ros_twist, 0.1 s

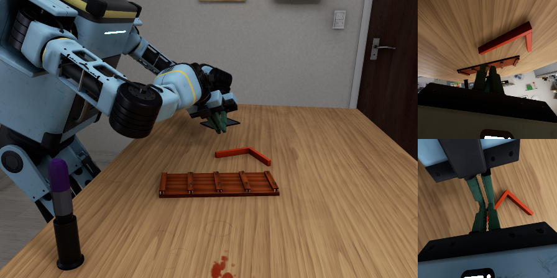R 478 25 101, 38 43 -82, 93 -18 33, 6. L 487 42 84, 11 -73 -68, 93 -17 33, 9. Base. Camera 581 -1079 431, -11 94 -32, 99 12 1

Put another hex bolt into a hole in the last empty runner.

right_twist: {linear: {x: -0.005, y: -0.010, z: 0.015}, angular: {x: 0.00, y: 0.00, z: 0.00}}
right_gripper: {position: 0.000}
left_twist: {linear: {x: 0.001, y: 0.015, z: 0.010}, angular: {x: 0.00, y: 0.00, z: 0.00}}
left_gripper: {position: 0.010}
cmd_vel: {linear: {x: 0.000, y: 0.000}, angular: {z: 0.00}}
